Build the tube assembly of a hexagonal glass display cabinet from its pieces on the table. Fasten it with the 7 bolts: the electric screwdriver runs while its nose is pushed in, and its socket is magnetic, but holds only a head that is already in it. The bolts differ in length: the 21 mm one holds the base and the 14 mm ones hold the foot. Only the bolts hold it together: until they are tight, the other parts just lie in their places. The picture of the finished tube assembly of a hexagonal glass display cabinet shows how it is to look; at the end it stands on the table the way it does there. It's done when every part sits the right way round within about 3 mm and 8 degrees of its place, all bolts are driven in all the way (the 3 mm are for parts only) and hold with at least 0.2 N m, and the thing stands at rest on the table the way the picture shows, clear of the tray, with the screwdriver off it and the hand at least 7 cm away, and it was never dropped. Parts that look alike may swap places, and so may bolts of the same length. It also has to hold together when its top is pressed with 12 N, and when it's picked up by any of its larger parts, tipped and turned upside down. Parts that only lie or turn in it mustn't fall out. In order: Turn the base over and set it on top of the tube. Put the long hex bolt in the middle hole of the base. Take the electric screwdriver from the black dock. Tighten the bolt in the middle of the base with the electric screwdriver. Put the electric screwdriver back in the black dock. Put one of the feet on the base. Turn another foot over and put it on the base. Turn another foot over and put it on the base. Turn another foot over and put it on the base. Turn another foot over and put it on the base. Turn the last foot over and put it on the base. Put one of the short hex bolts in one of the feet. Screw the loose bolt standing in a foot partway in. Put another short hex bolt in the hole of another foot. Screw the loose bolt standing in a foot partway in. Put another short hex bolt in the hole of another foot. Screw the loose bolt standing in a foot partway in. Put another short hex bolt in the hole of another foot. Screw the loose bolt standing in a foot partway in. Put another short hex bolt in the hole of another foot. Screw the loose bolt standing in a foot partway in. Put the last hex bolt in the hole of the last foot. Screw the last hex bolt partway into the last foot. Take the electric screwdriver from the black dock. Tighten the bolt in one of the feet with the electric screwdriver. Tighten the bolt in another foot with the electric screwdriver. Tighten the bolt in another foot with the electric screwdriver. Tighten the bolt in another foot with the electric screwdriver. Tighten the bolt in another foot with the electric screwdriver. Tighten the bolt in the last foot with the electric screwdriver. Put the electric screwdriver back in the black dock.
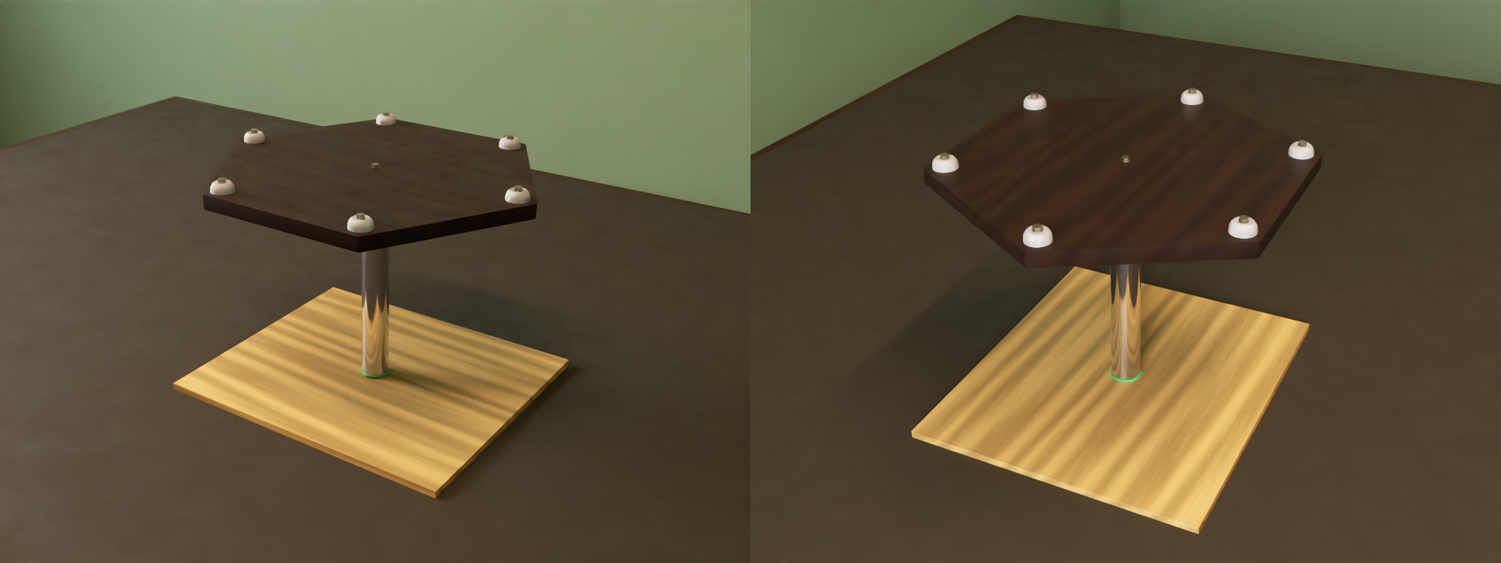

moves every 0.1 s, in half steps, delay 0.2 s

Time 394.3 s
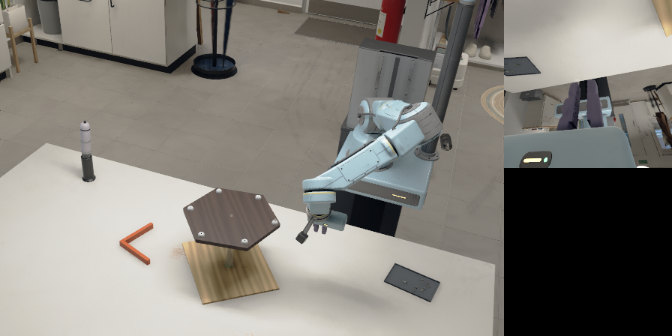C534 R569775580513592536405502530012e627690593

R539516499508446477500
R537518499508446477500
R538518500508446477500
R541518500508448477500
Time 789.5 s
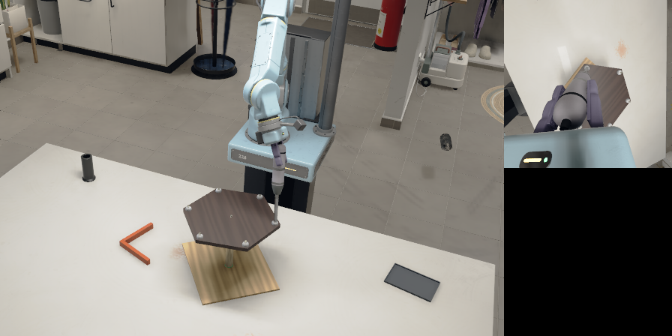C534 R537725590531584455465466413034e531639681

R502488501
R502492501498500499500
R498492499
R494490494500500500500
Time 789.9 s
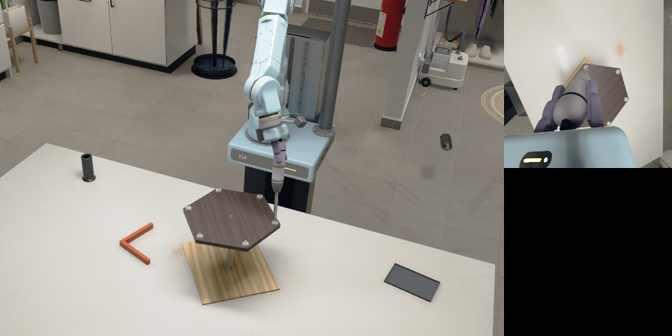C534 R537724591530584454466465413034e531638683

R489488483504500500500
R481486467509500500500
R470490447515500501500
R458492430519500499500
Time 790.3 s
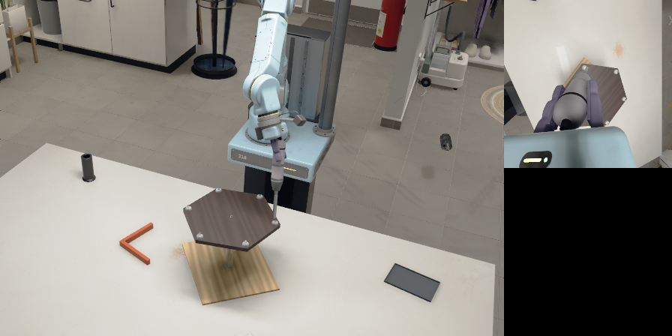C534 R536722589530584455466466413034e531638682

R453496418521500500500
R450498416522500501500
R455498423520502502500
R458498430518502501500
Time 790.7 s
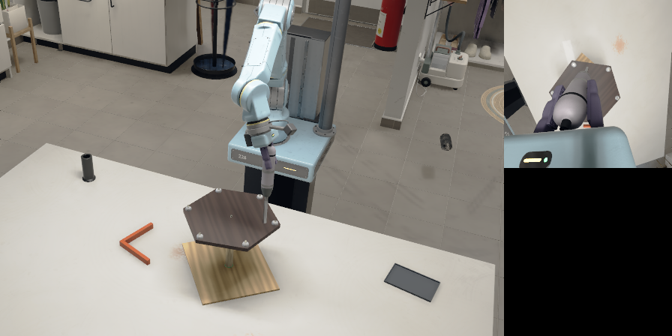C534 R527720575531589467466478409034e529646666

R461498433516500500500
R464500440513500500500
R468500446513500500500
R480502462509500500500
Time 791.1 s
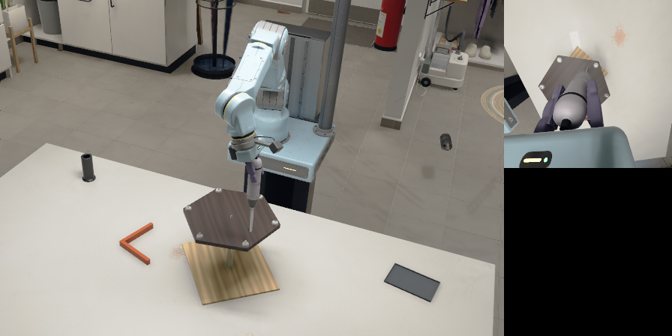C534 R518720559530593481466493406034e524661647

R487506477504500500500
R495502493
hold
hold
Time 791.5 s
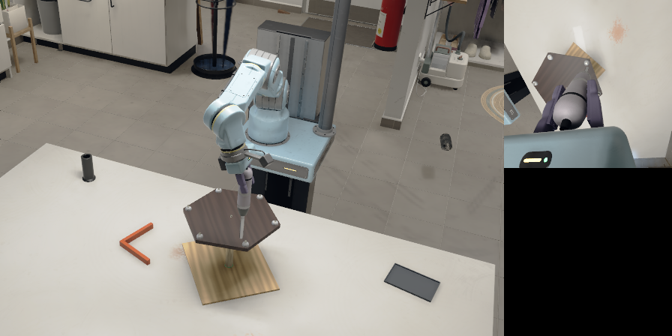C534 R513721551530595488466499406034e519676636

R502496501
hold
R500496500502500501500
hold
hold
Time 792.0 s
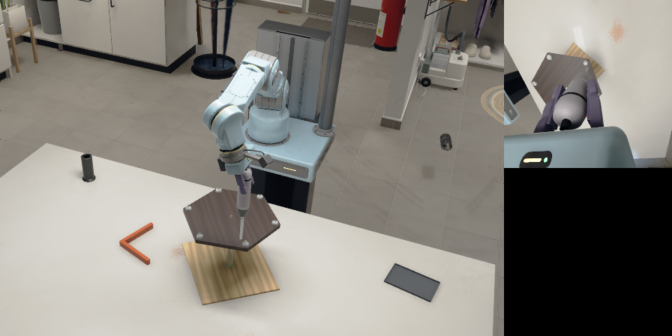C534 R513721551530595488466499406034e519676635

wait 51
R502498501
hold
R504498500
R507500499
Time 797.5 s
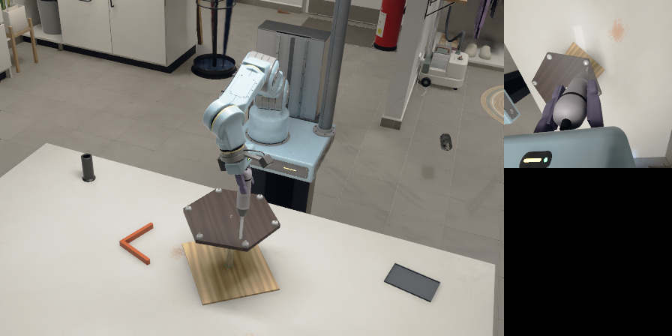C534 R513721551530595489466500406034e519677635

R510500499
R510500499
R510500499
R510500499
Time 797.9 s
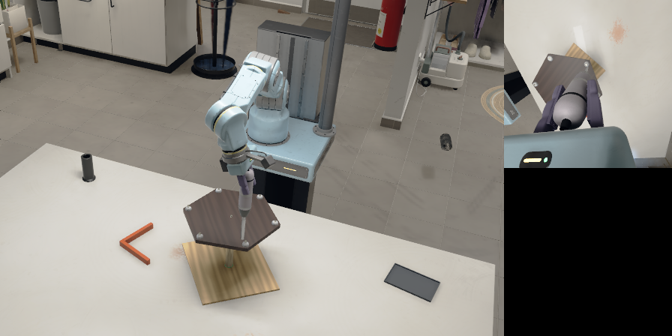C534 R514722550530595489466500406034e520677635

R509500500
R506502501
R503504499
R502506501
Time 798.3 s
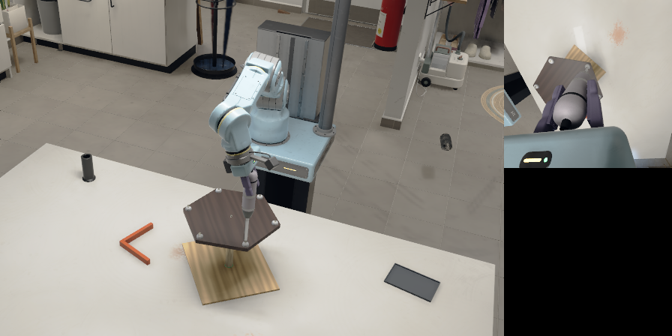C534 R516722550530595489466500406034e521677635

R500506500
R500498500
hold
hold
